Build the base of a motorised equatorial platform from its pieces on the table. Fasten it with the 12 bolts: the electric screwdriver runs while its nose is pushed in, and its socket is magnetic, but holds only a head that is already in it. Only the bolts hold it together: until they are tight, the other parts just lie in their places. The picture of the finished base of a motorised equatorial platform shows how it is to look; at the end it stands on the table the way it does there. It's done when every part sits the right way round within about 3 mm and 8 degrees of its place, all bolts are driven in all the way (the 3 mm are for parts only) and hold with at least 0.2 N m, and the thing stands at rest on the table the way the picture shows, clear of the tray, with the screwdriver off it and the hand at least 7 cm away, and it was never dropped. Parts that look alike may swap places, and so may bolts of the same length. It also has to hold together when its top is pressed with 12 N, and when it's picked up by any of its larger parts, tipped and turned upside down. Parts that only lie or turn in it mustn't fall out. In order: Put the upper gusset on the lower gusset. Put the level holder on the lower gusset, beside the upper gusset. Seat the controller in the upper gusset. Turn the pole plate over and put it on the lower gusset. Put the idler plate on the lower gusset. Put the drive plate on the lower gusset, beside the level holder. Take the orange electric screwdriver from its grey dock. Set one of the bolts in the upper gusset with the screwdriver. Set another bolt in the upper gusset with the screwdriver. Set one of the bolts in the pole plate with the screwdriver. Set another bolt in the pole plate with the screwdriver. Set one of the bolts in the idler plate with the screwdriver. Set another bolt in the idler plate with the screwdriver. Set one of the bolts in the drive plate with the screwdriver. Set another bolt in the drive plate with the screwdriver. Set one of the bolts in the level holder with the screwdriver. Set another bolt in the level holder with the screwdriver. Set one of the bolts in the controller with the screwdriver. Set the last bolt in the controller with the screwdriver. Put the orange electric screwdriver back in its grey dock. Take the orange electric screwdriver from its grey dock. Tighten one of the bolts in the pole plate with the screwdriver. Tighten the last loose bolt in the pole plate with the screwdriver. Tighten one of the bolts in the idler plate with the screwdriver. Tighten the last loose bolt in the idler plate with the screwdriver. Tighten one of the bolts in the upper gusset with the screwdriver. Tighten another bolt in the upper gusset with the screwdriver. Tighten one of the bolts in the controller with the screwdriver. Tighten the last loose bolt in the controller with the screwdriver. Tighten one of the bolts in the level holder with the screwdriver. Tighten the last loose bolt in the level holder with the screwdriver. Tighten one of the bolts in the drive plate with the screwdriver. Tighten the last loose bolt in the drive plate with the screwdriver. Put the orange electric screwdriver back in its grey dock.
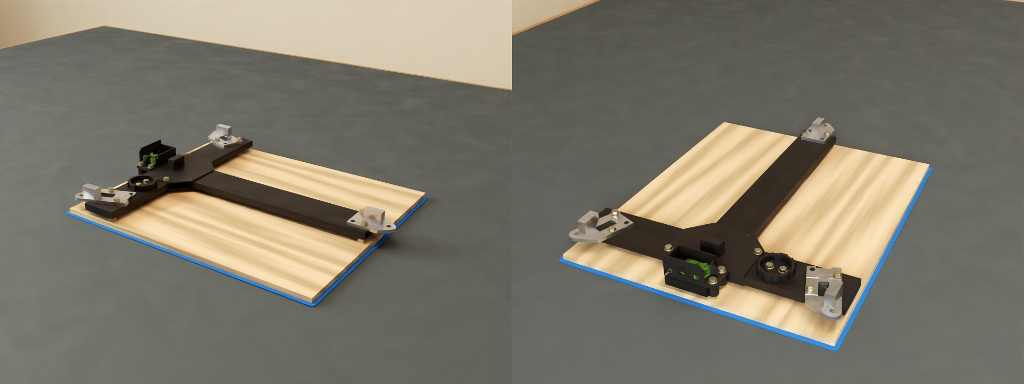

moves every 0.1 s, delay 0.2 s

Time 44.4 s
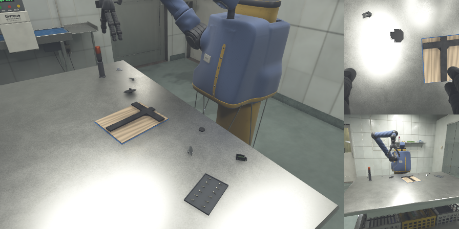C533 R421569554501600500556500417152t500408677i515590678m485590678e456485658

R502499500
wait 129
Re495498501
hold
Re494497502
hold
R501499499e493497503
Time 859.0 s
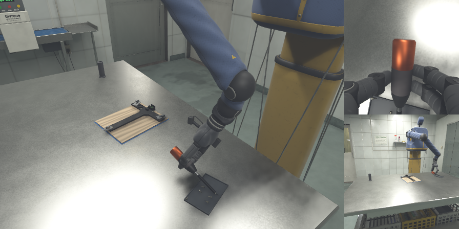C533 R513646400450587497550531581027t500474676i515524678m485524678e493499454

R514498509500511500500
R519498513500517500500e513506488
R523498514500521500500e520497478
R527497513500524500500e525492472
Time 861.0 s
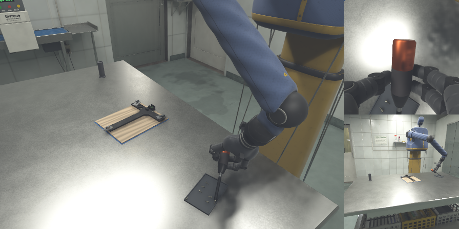C533 R547646401480587546593531481027t500474676i515524678m485524678e520502431

R494498491
R493498492
R494498493500499500500
R494498495500498500500
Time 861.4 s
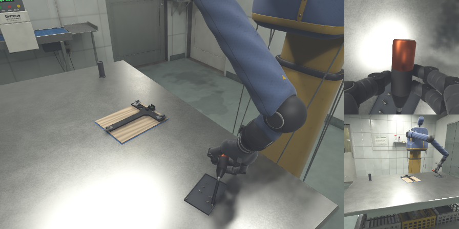C533 R545646397482587546593531479027t500474676i515524678m485524678e521502431

R494498498500496500500
R495498499500496501500
R497498499
R499498499499499500500
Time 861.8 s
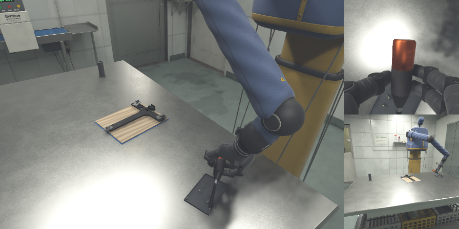C533 R541646395480587545594531483027t500474676i515524678m485524678e522502430

hold
hold
hold
R501498501
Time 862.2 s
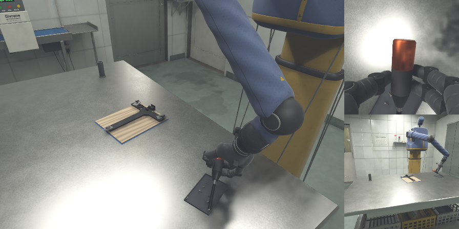C533 R541646394479587544594531484027t500474676i515524678m485524678e522502430

hold
R500499500
R499499499501499500500
hold
R500498499
Re502498498
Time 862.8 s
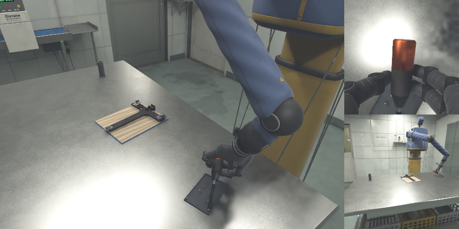C533 R540646394479587545594531485027t500474676i515524678m485524678e522502430

R500498499
R501498501
hold
hold
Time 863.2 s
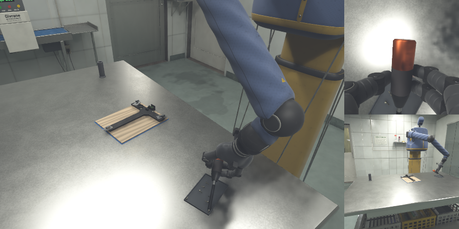C533 R540646394479587545594531485027t500474676i515524678m485524677e523501429

R500498500
hold
hold
hold
hold
